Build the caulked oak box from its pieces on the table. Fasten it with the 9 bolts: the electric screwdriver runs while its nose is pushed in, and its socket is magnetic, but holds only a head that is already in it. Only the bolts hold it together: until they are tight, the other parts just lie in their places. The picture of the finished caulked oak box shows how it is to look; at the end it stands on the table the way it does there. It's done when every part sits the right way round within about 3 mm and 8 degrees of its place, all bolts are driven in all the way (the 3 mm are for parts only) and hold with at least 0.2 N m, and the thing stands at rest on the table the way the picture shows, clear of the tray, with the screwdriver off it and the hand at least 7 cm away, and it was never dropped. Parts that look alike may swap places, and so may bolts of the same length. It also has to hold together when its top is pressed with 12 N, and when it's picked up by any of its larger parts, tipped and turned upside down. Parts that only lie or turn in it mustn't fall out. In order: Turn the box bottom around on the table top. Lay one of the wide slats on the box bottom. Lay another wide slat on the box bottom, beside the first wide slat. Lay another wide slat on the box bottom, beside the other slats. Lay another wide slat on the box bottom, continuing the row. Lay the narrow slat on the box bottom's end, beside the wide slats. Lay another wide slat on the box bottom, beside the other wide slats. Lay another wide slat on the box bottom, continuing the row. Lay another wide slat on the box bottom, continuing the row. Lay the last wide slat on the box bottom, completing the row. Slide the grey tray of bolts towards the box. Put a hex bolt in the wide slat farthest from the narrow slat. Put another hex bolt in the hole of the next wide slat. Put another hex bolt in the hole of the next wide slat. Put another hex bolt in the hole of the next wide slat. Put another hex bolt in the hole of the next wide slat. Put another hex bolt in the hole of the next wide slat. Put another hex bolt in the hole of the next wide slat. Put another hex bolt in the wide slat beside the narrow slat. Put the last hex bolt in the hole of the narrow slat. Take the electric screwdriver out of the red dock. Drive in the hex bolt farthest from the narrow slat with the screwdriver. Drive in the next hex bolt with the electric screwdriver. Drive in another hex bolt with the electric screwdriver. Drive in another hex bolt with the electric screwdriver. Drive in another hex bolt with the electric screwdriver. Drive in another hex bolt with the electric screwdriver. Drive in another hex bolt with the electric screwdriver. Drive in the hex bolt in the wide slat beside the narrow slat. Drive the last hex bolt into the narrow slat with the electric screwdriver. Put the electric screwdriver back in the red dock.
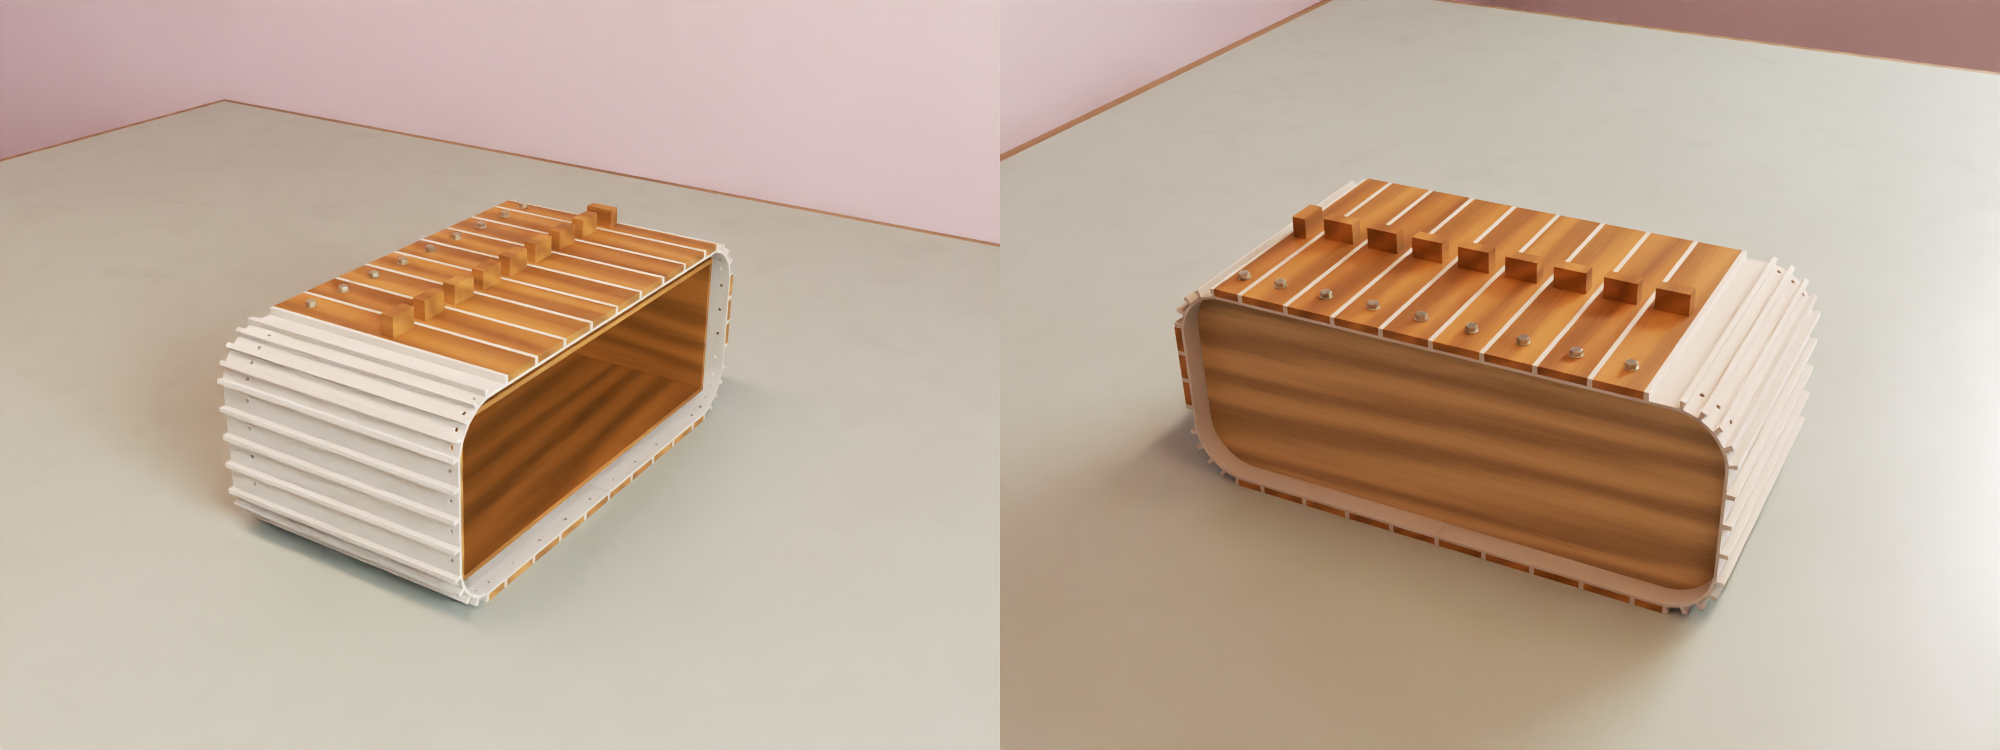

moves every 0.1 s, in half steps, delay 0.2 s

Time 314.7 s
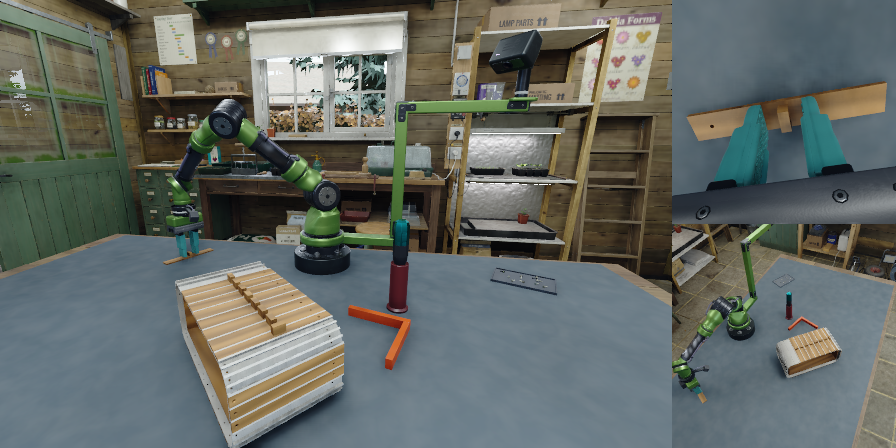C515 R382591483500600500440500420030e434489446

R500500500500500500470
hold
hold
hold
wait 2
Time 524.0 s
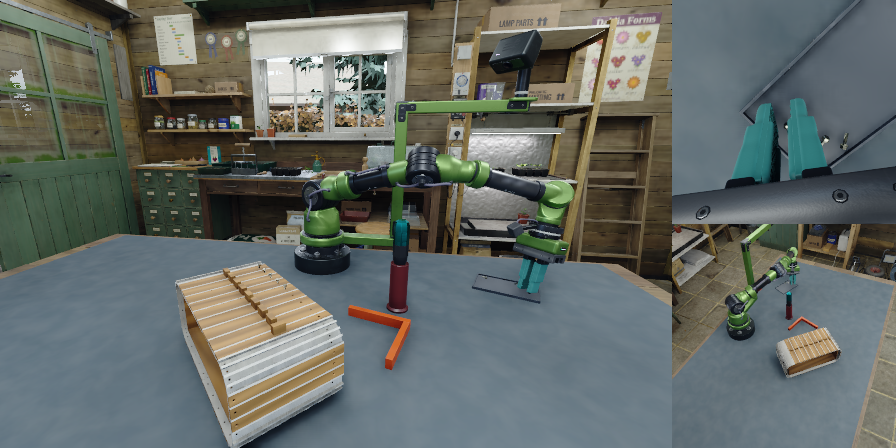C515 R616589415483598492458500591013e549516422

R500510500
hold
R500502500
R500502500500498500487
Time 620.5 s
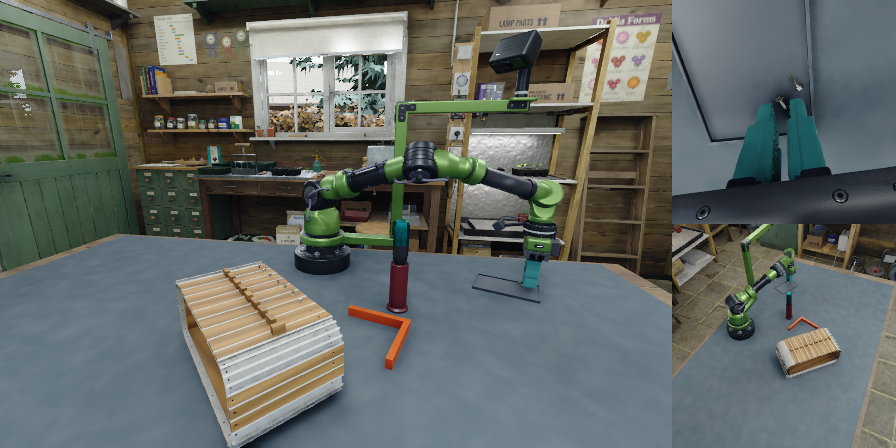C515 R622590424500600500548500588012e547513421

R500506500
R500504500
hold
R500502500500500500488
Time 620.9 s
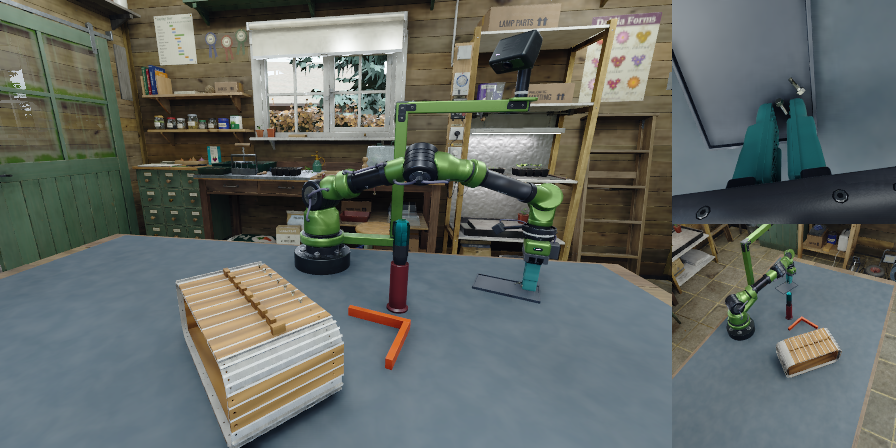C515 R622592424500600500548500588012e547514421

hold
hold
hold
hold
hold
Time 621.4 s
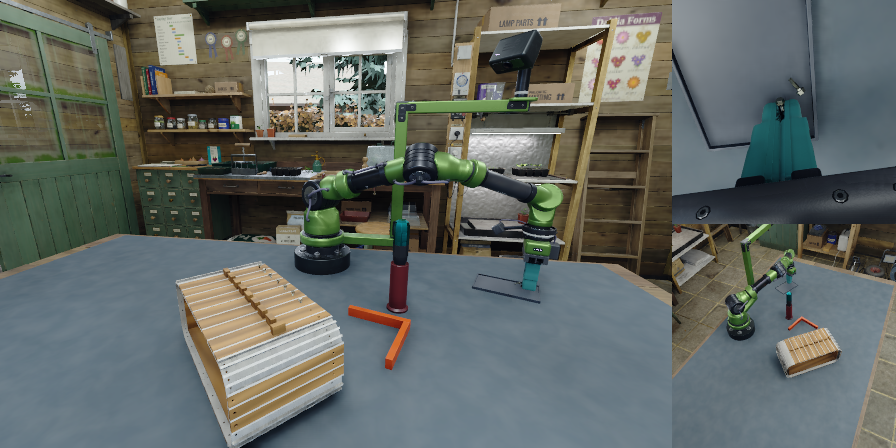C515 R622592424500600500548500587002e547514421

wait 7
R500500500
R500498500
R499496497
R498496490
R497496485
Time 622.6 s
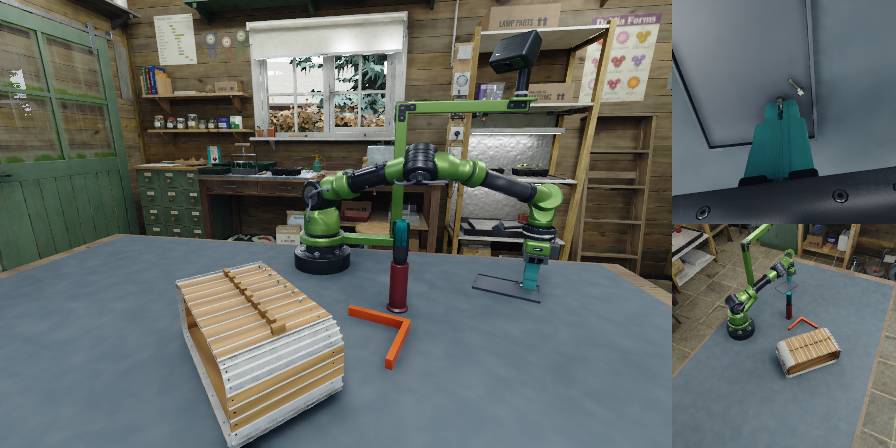C515 R622591424500600500548500588002e547514421

R496498482
R495500479
R496500482
R498502486
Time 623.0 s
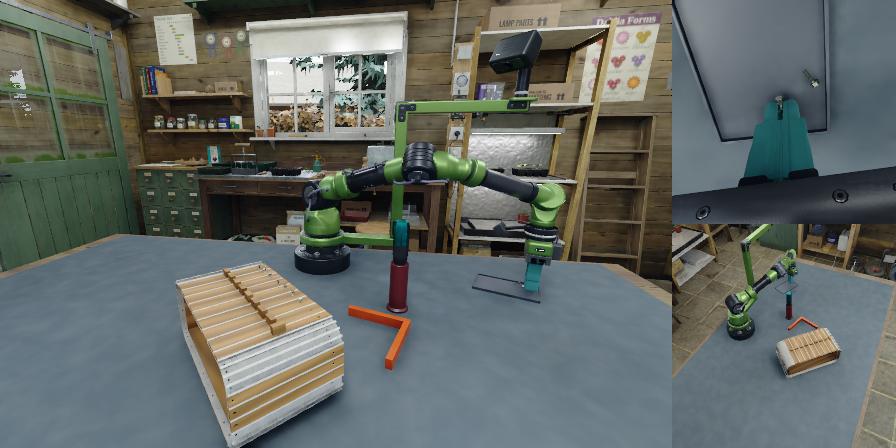C515 R621591420500600500548500588002e546514419

hold
R500502496500500500514
R500502496498498499511
hold
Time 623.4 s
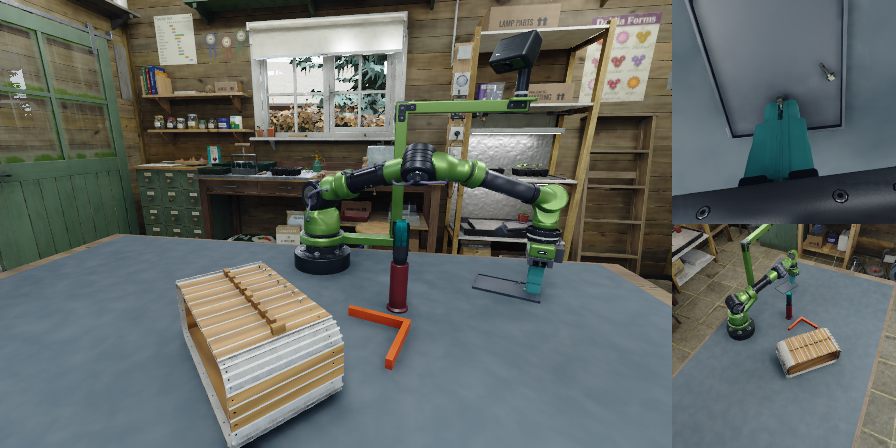C515 R621591418500600501548500587002e546514419

hold
hold
hold
R503500499
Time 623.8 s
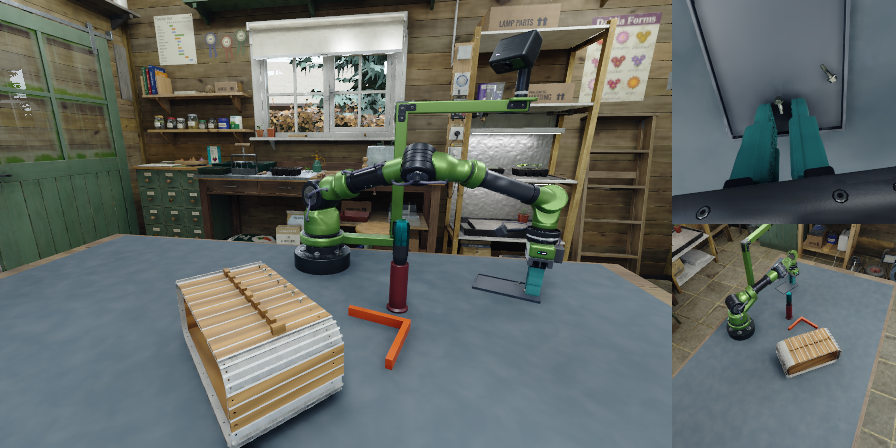C515 R621591418500600500548500588013e546514419

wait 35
R503498499
R503496499
R500490500502500501500
R492482503505500507511
R485480508507500513500
R480482512509500518500
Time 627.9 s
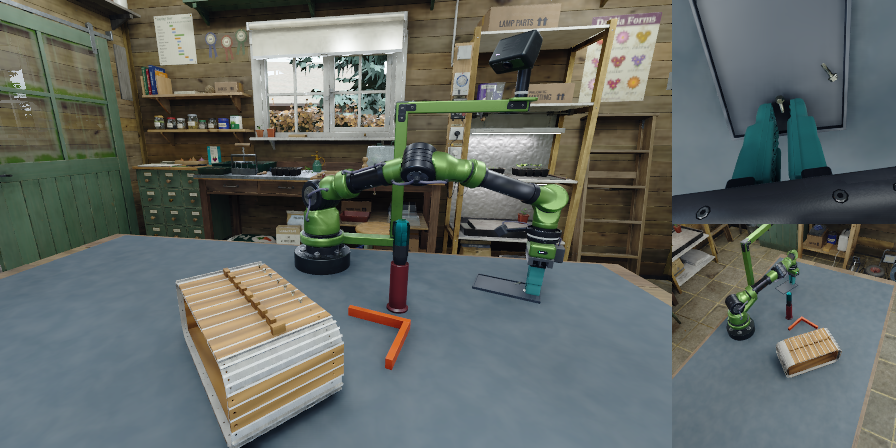C515 R620590418499600501548500588013e546513419

R480484512511500519500
R484490510508500515500
R491496504504500509500
R496498503
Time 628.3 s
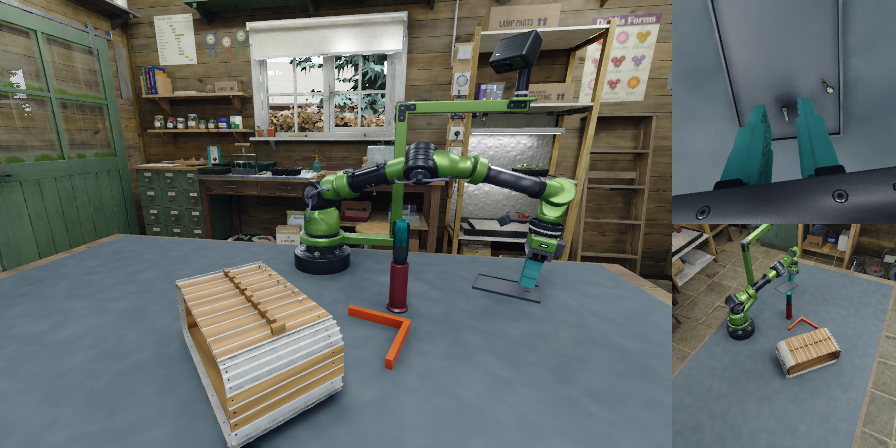C515 R616586420486599508548500588024e549514422

hold
hold
hold
hold
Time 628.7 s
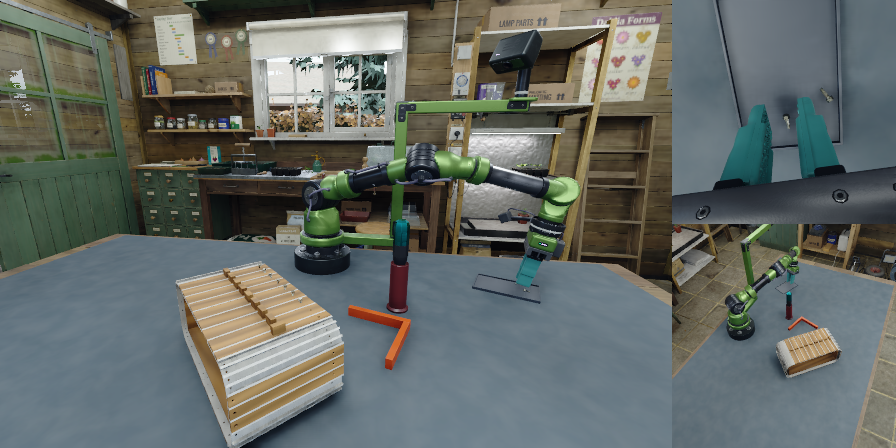C515 R616586421484598509548500588024e549514423

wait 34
R500500500500500500489
R500502500
R500504500
R499508502
R499510502500498500500
R497512501
R496512500
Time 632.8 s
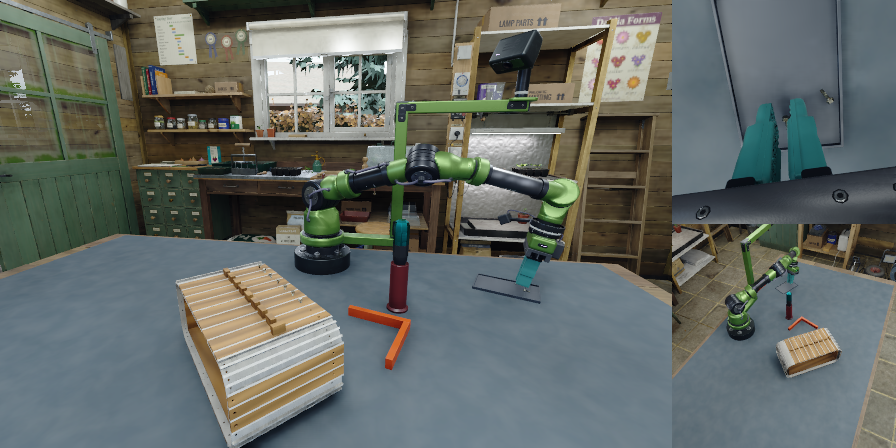C515 R615587421484598509547500588013e549515423

R498512499
R498510499
R498510499
R498510499
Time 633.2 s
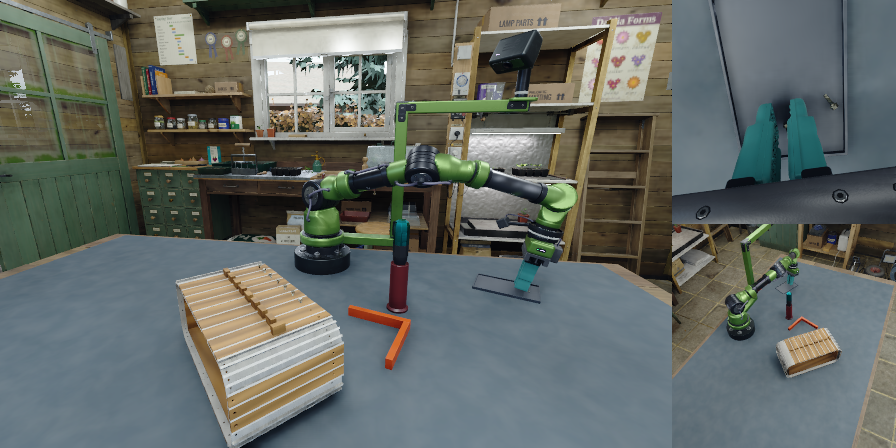C515 R615590421483598509547500588013e549515422

hold
R501502498
hold
hold
R500502500500500500487
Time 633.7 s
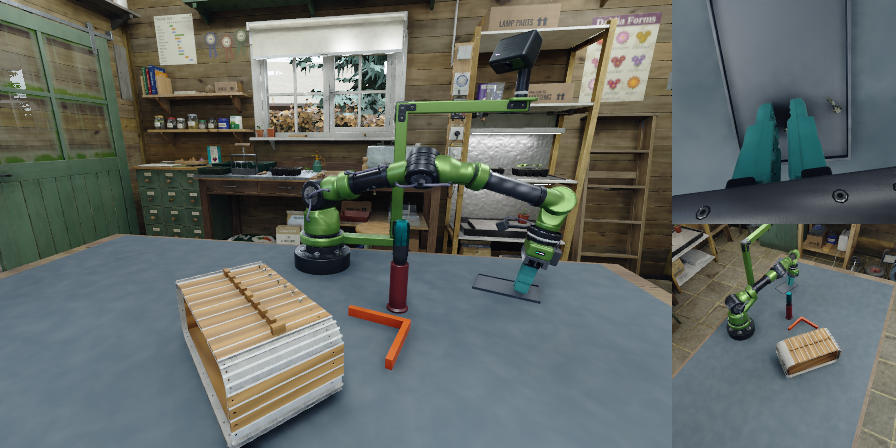C515 R615591421484598509547500588013e549516422

hold
hold
hold
hold
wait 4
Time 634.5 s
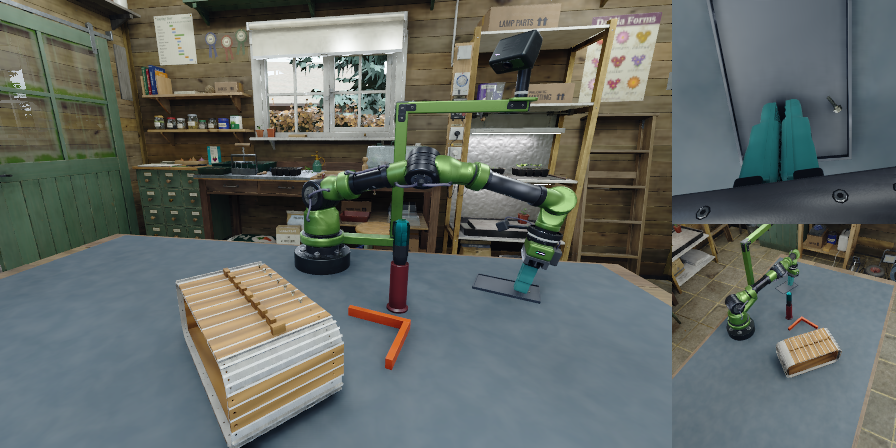C515 R615591421484598509547500588006e549516422

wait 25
R500498500
R498490499502498501500
R489480495503496504500
R477472488503492508500e493492496
R459466479506486514500
R441464470508482520500
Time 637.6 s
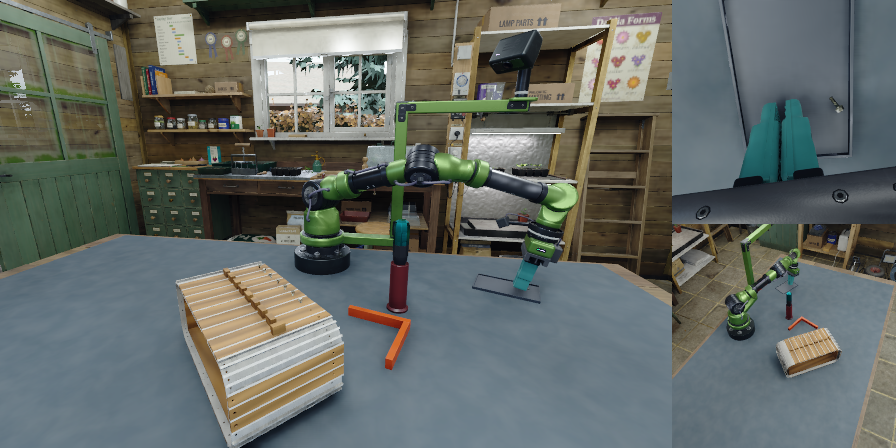C515 R612587419480598510544500590006e548514421

R424468464509480522500
R413472460510480525500
R410474456508482524500
R412478453506484523500
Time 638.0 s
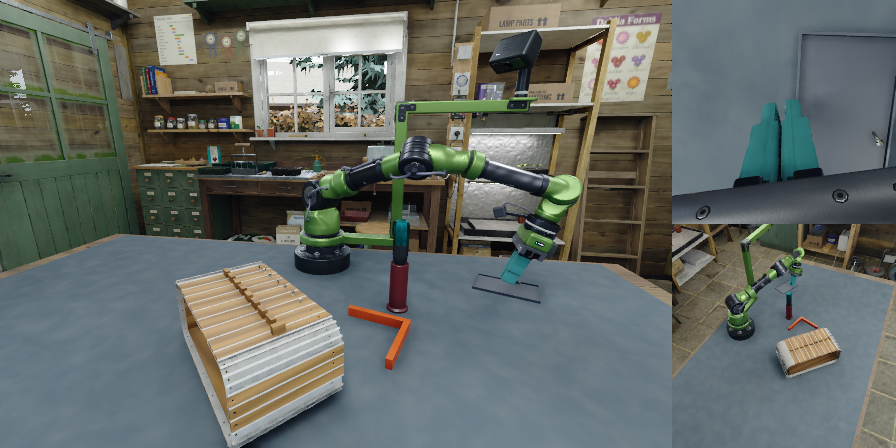C515 R596580411464592512530500595006e543509419

R410478447504484522500
R408478446504486522500e465476484
R407480445504488522500
R406480447502488521500
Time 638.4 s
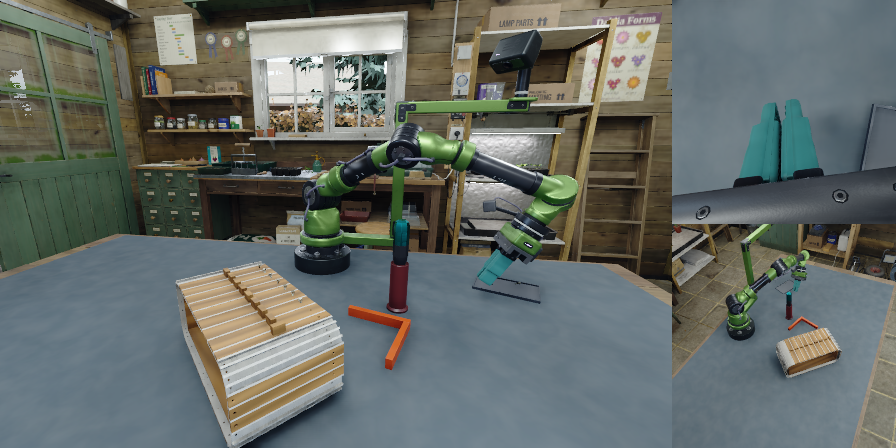C515 R576575400448585510519500598006e536503415

R406478447502488521500
R406478447502488521500
R405478449502488521500
R405478449501488521500
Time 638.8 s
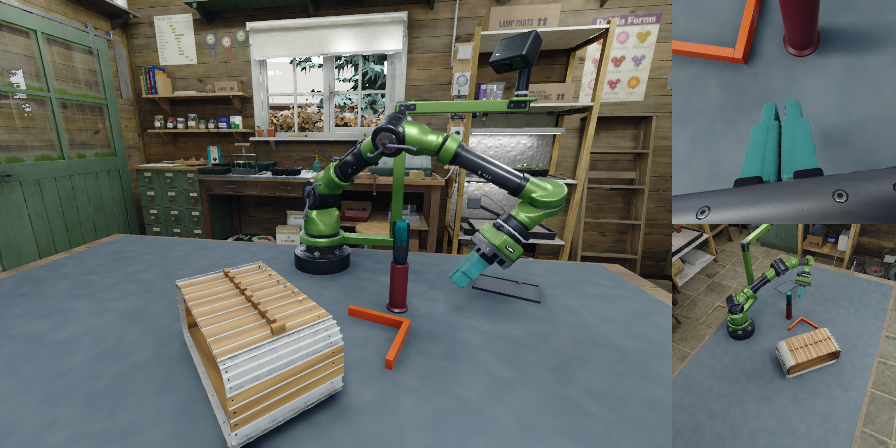C515 R556570389434575507510500599006e528496414

R408476446500488522500e471482496
R411476445500488522500
R410476447500488522500
R409476449501488525500
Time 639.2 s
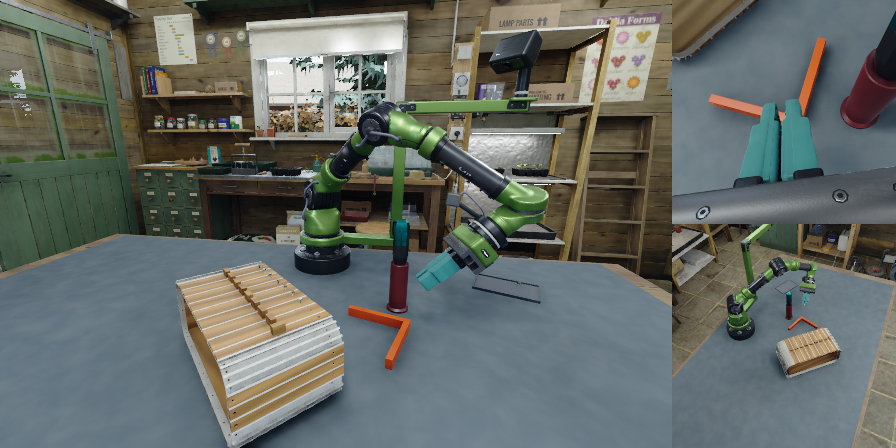C515 R535565377423563501501500600006e522492413

R410474447500488527500
R411476445497488528500
R409476440496486529500
R408476437496486534500
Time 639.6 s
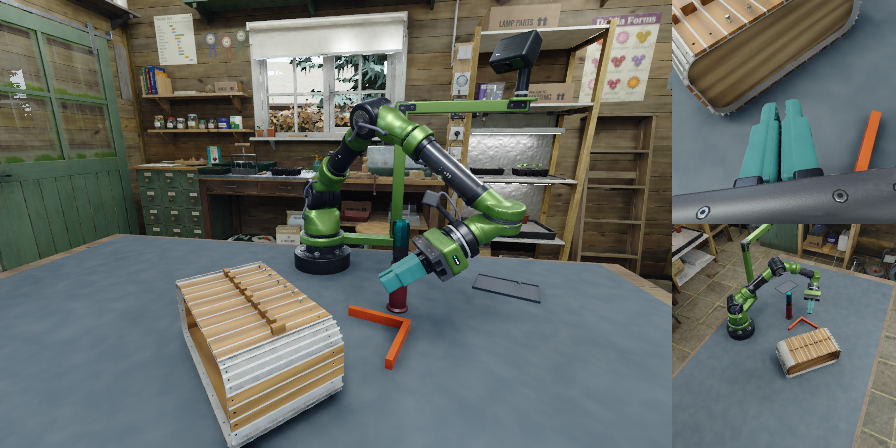C515 R515560365412547493492500600006e518490414

R415480443494486538500e492512485
R424482450493484539500
R439488457492484538500
R457492465492486534500
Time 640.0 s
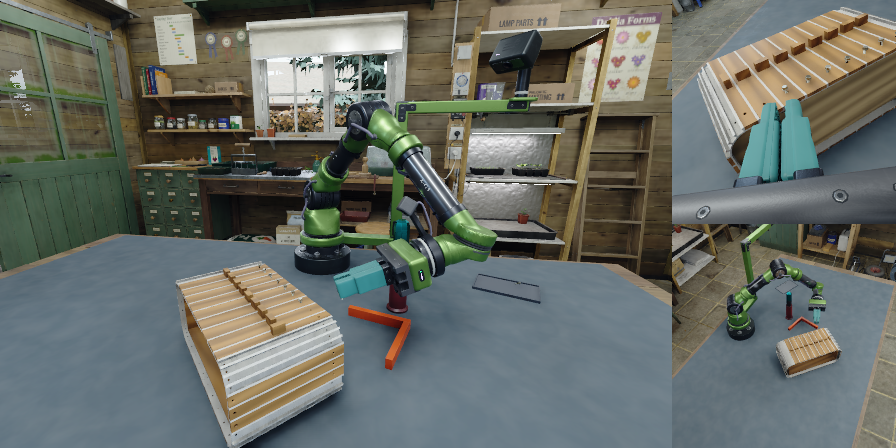C515 R495555352404520482481500598006e517492411

R477496479494490524500
R490498488495494513500
hold
hold
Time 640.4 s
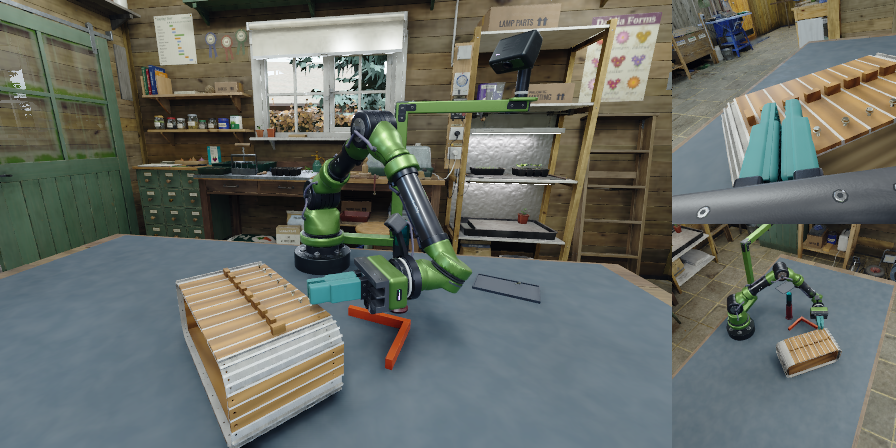C515 R489554347404501473473500596006e519496409

R500500500500500500500
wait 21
R502500501
R503500504
R503502504
R504502502
